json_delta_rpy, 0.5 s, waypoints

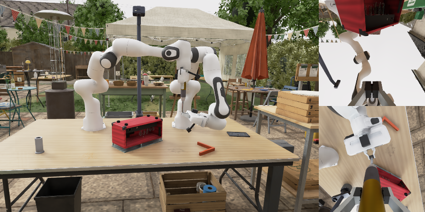R 406 259 1133, 0 3 -100, 91 -41 -1, 34. L 406 269 953, -8 -96 27, 100 -8 0, 2. Camera 1767 -81 1281, -97 14 -19, 13 99 2

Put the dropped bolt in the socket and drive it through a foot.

{"right": {"position": {"x": -1.1, "y": -0.2, "z": 19.8}, "rotation": {"roll": -0.3, "pitch": -0.1, "yaw": 0.0}, "grip": 0.30}, "left": {"position": {"x": 0.2, "y": 1.7, "z": -0.2}, "rotation": {"roll": 6.1, "pitch": -0.3, "yaw": 0.0}, "grip": 0.06}}
